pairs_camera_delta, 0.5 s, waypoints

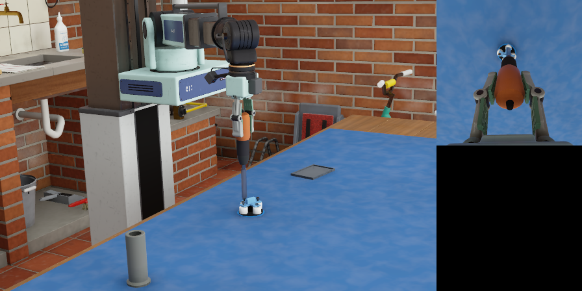R 61 -42 1778, 3 96 27, 55 -24 80, 37. Base. Camera 1379, -4 -97 -25

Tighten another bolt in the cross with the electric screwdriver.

position x=+0 y=+6 z=+2 rotation rx=-0.1 ry=+0.0 rz=-0.1 grip=-17
